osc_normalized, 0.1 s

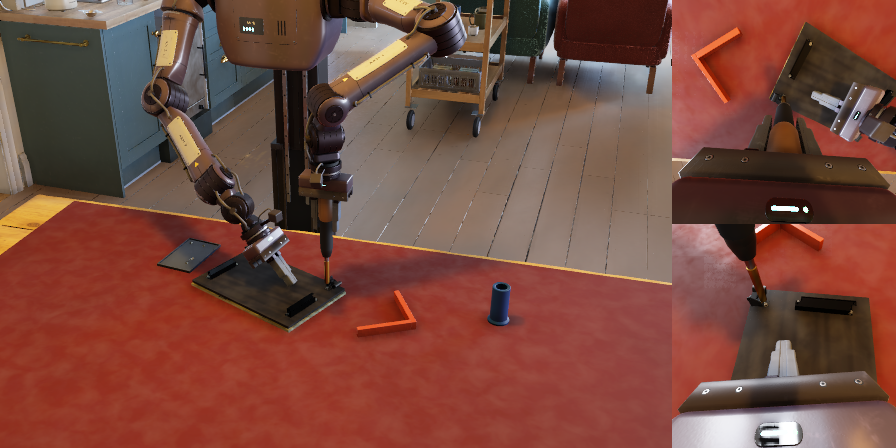R 433 159 31, 11 64 -76, 99 -17 0, 0. L 422 246 185, 1 0 -100, 0 -100 0, 34. Base. Camera 1922 746 1007, -85 -27 -46, -30 95 -1

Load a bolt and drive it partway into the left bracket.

[0.000, 0.000, 0.000, 0.000, 0.000, 0.000, 1.00, -0.002, 0.002, 0.021, 0.000, 0.000, 0.000, 1.00, 0.000, 0.000, 0.000]
